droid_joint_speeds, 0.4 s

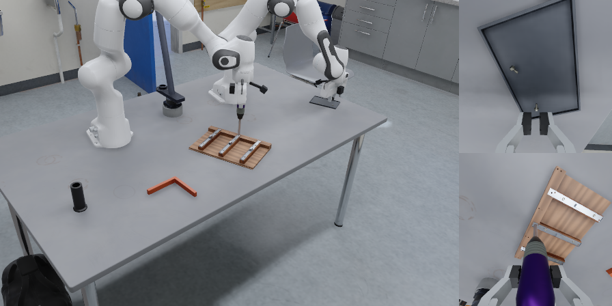R joints 22 14 30 125 -10 44 13, 405 79 193, 0 0 -100, 72 -70 0, 35. L joints -9 33 -31 129 37 27 115, 439 723 42, 0 0 -100, -9 100 0, 10. Camera 1582 -1088 986, -61 58 -54, 67 74 4

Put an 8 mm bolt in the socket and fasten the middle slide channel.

[0.01, 0.03, -0.01, 0.00, -0.02, -0.03, 0.02, 1.00, 0.00, 0.00, 0.00, 0.00, 0.00, 0.00, 0.00, 0.88]
